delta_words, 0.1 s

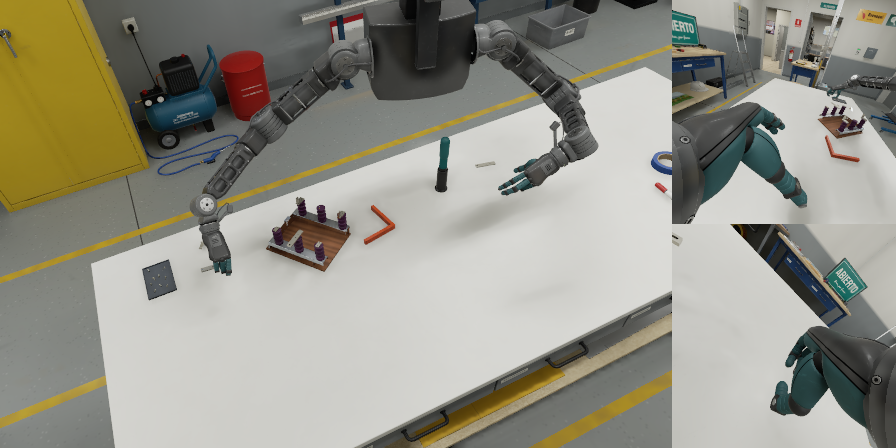R -465 1260 1048, -9 99 -13, 44 -7 -89, 15, tips 18 26 106, 17 69 108, 6 44 74, -10 40 66. L 453 1073 1194, -61 71 36, 56 6 83, 96, tips 15 11 123, 24 -104 125, 6 -105 125, -10 -40 66. Base. Camera 1340, -6 71 70, 100 8 0

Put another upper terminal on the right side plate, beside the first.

R left 36 down 13 away 28 cw 4 tipleft 3 close 1t500500500i500500500m500500500r500500500 L right 0 tipaway 0t500500500i500500501m500500500r500500500 B500500500
